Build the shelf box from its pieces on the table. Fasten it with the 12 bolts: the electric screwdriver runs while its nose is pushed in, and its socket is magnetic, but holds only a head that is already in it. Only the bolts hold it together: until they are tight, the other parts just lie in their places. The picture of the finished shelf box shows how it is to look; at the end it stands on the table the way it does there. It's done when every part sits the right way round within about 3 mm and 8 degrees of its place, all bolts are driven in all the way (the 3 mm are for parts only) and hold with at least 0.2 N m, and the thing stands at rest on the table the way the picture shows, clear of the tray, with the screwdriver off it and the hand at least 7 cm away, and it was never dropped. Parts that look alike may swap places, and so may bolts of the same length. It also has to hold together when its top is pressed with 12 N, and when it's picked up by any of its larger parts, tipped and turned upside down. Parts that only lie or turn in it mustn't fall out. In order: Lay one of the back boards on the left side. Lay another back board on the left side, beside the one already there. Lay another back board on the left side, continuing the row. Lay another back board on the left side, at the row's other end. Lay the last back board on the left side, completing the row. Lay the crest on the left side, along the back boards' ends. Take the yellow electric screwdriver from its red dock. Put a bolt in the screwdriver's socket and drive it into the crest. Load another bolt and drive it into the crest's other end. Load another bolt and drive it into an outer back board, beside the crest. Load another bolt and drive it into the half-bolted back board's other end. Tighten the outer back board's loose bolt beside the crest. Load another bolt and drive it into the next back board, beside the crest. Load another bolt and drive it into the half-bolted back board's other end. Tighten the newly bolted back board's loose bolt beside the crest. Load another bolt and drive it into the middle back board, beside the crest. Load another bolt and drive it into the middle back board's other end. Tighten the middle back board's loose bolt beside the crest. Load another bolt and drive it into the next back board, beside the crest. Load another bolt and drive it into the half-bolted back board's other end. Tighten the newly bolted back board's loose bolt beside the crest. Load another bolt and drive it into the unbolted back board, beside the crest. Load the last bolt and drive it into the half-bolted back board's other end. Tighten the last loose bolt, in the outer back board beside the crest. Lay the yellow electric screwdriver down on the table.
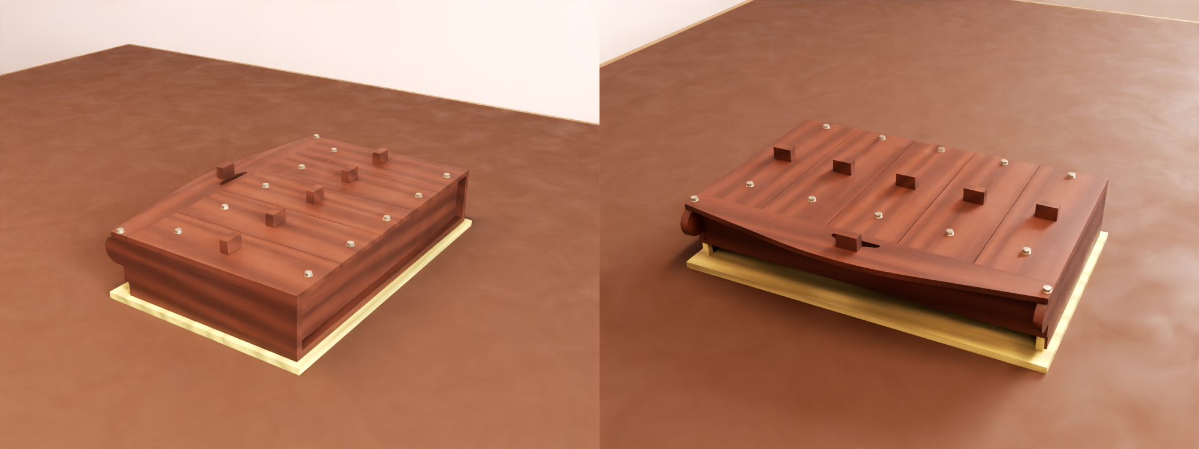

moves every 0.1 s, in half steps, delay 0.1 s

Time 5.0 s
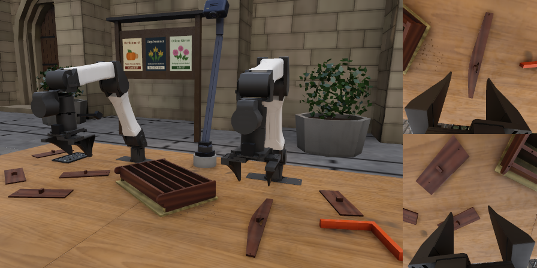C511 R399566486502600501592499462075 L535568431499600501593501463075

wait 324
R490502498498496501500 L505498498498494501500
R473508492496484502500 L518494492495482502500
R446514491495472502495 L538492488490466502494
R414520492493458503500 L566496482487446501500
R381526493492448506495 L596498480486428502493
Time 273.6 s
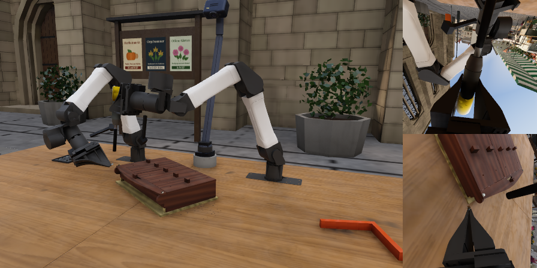C511 R417578500560568458516439423002 L425526493414490550450498413029

R421432441523606453500 L489430376542436545500
R426432436525606443500 L503430368546434550500
R442438432528600433500 L516430368549438553500
R476456421535586421500 L526438384544446551500
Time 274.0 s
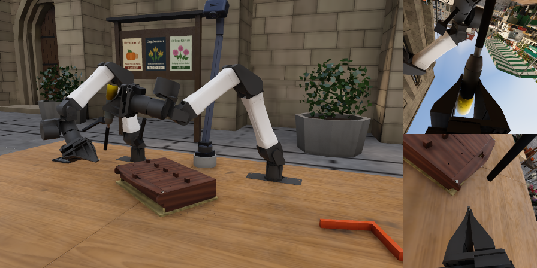C511 R407571493548565441471448419002 L423524480406475524473510404029

R508474414542572412500 L529446402538456547500
R532488418543554413500 L524464426528466538500
R550498426538538422500 L518480446519478529500
R548506446532526438500 L512492462511486521500
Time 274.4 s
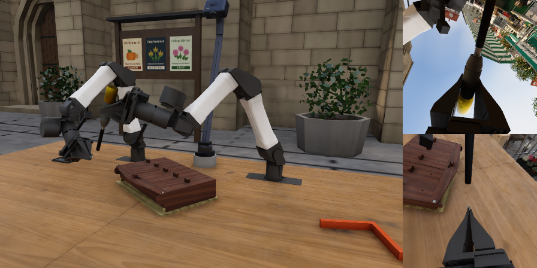C511 R408567483550559437436477427002 L425524468407464500490525404029

R537512464524516455500 L508496473506490515500
R522510480516510471500 L508492479
R512508488508504483500 L508484483
R508506494 L509474485498494516500
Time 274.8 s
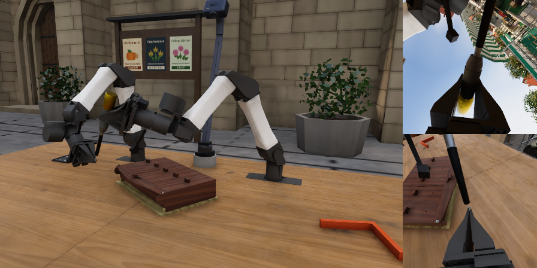C511 R413568478557556440428498431002 L424528465407465496493530405029

hold
hold
L511464486
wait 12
R505498498498500495500 L512452493495496519500
R504486498495500493500 L512430501493498523500
R503480497492498492500 L511420506491500524500
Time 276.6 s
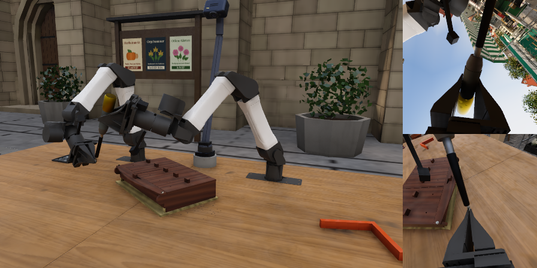C511 R413568478557556440427500431002 L424529465406465496493530405029

R503476497490498493500 L512418508
R505474496490498491500 L510426509490500522500
R507472495488498492500 L508438508493500518500
R507468495488498492500 L504452509495502513500
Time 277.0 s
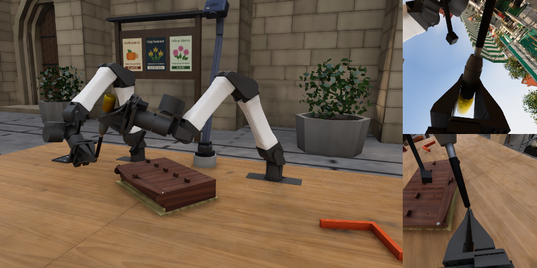C511 R413566478558554439428500431002 L424529466406465496493530405029

R506466493486496493500 L502466510495502509500
R504466494486498493500 L500472511496502506500
R502466499487500490500
R500466500489500490500 L501472508
R500468500491500489500
hold
